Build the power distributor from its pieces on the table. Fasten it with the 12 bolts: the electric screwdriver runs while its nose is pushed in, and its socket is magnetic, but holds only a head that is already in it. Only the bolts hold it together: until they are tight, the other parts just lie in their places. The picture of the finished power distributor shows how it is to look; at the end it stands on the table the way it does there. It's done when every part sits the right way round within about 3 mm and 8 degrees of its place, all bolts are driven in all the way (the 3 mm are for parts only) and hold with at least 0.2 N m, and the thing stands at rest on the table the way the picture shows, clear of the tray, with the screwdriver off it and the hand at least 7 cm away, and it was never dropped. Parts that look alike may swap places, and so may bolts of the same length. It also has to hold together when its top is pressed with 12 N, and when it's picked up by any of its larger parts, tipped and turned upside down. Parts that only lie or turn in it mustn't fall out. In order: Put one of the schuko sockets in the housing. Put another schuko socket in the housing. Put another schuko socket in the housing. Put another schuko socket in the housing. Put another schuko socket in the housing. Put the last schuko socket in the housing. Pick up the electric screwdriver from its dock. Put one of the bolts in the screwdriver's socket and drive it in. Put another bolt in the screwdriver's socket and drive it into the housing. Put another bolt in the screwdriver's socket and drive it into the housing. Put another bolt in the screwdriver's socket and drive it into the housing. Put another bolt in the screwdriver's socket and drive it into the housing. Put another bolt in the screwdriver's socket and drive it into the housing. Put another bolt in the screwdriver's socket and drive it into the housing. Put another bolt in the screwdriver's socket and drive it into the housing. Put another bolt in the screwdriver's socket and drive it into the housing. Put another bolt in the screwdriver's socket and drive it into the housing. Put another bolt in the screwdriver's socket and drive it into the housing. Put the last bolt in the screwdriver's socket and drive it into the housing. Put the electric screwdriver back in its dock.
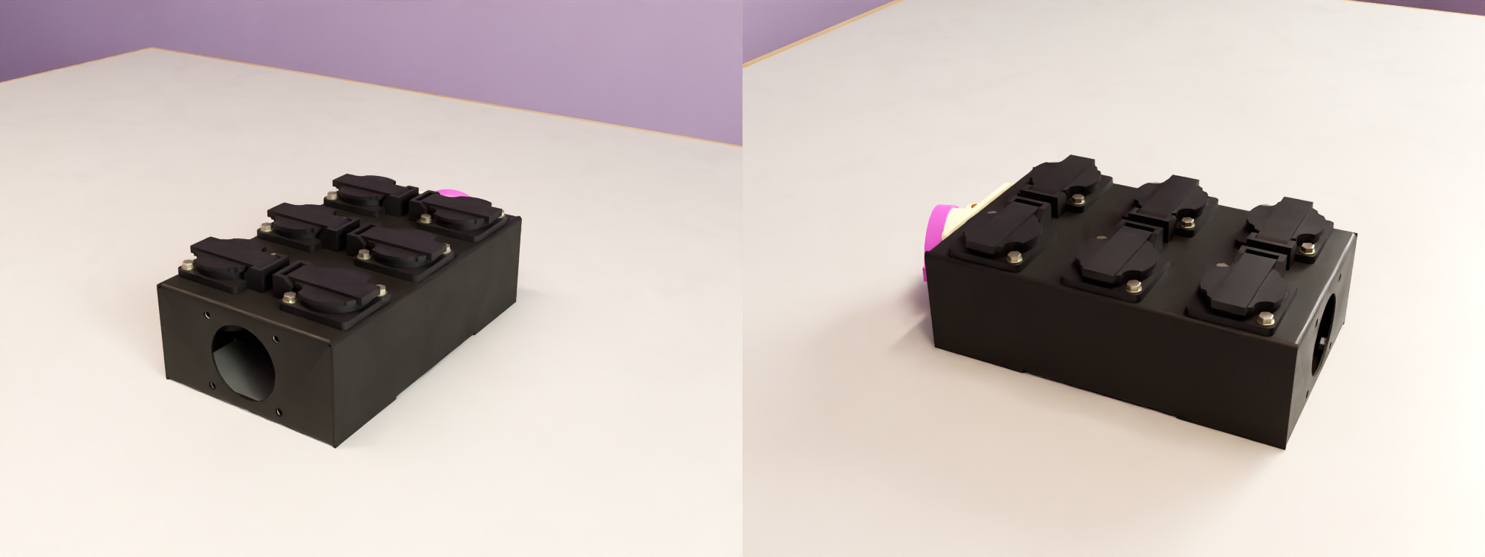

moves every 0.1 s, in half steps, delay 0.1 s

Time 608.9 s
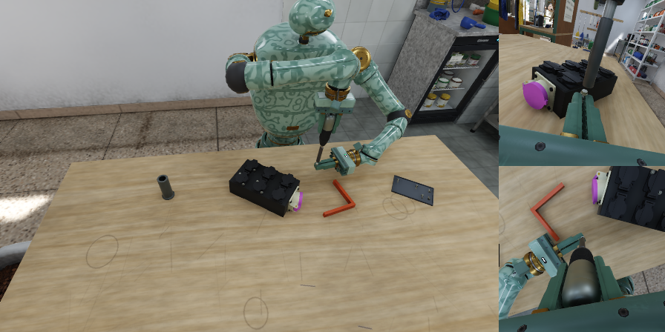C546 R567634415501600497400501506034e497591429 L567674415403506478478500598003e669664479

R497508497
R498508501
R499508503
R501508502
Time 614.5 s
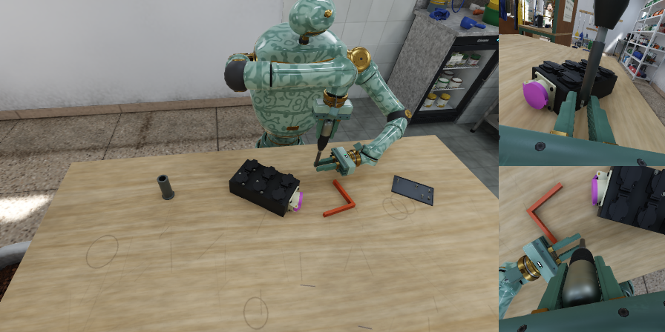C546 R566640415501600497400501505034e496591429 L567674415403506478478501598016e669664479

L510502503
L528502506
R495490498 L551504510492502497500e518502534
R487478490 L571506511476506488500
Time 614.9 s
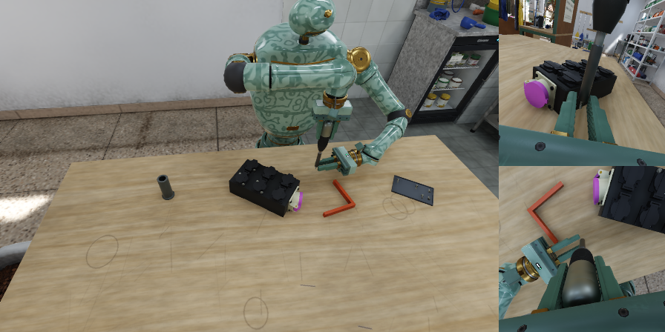C546 R566640415501600497400501505034e496590429 L571675416403506478478501598016e672664482

R471476475 L572508508458510480500
R451484457 L562506499441514472500
R437494443 L552508495431516467500
R434496436 L551506493428518464500
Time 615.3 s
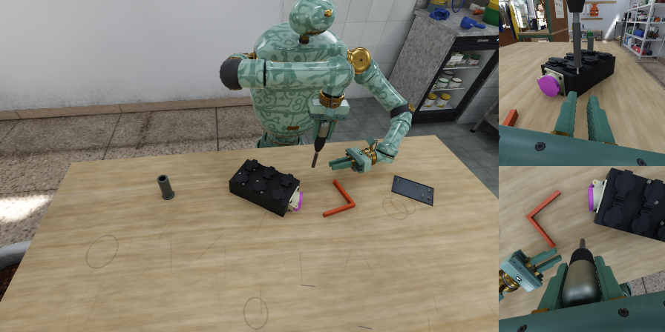C546 R559636407501600497400501506034e489589430 L585676416403515482489537592016e677661487

R435496438 L552506495428520464500
R435496438 L554506494428522466500
R432496437 L552506495431526467496
R432496437 L552506495433532466500
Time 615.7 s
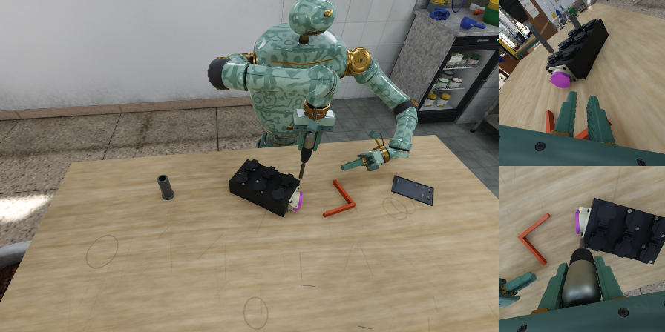C546 R545637394501600498400501505034e482589431 L597678415406531484516578561016e679658489

R439496443 L552506495433534466500
R446500450 L552504495433534466500
R460506464 L552504495436536467500
R477518481 L552504495437540467500
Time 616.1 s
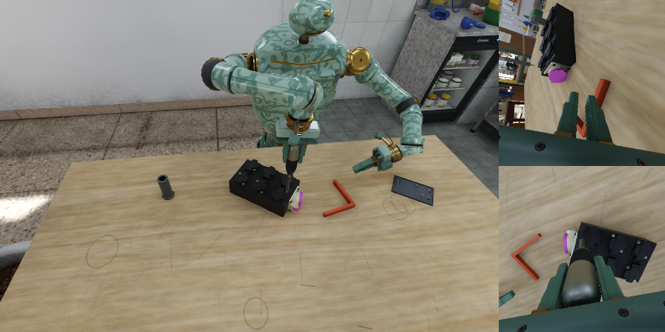C546 R532637382501600498400501506034e478590431 L608679413413547487546588510012e681655489

R491522493 L552504495440544468503
R497520499 L554504496442548467500
R500512500 L552504497444550468496
R501504502 L554504496444550468495
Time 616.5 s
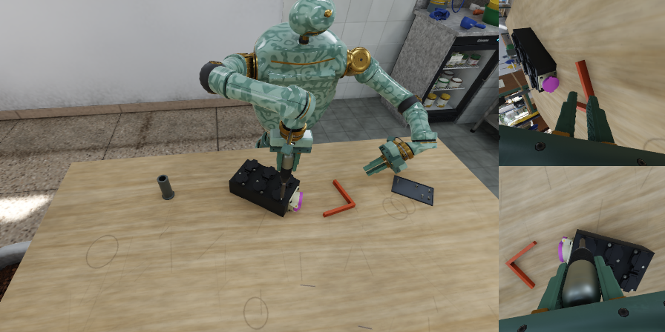C546 R530642379501600497400501506034e477593431 L621679411423564491559564450011e681654488

L552506497446552467500
L554504496447554469500
L552504495451558470500
L552504495454562471500
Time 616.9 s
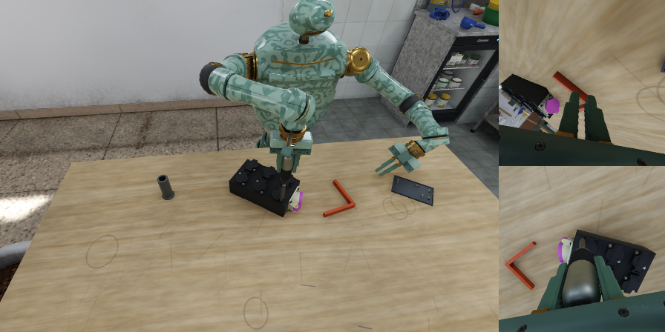C546 R530642380501600497400501506034e477593430 L630680411434575492544529415009e682652487

L552504495459564471500
L554502494459564471500
L555502493459564471500
L554502494461566472500
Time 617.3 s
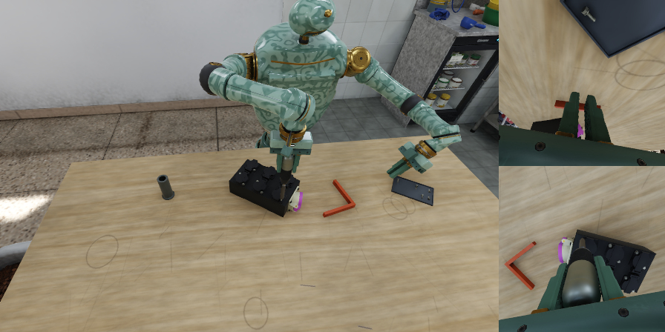C546 R530642380501600497400501506034e477593430 L642681409448585494502494400009e681652484

L554502496466568473500
L555502498470570473500
L555504498473572474500e489504483
R499496503 L552504497474574474500
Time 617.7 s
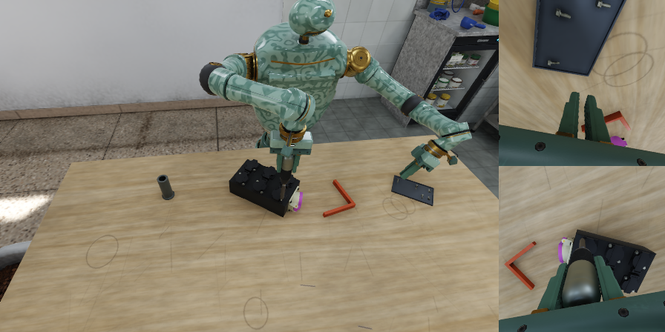C546 R530642380501600497400501506034e477593430 L653682408463593495450475417009e679651481

L552502495477572475500
L552502495480572476500
L550500495482568477500
L546500497487566479500
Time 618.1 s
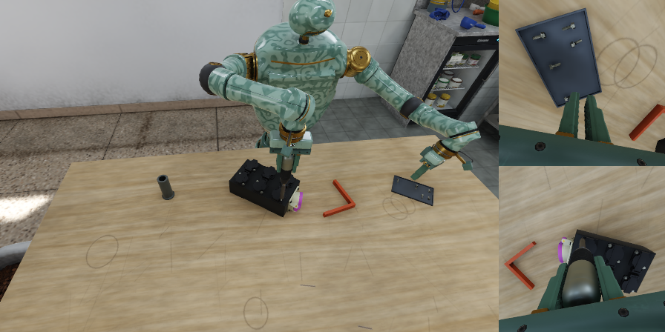C546 R530642380501600497400501506034e477593430 L664683408477597496412477459009e677652478

L544500498493564481500
L543502496493562483500e502486488
L543502496493562483500
L544500498495562481500
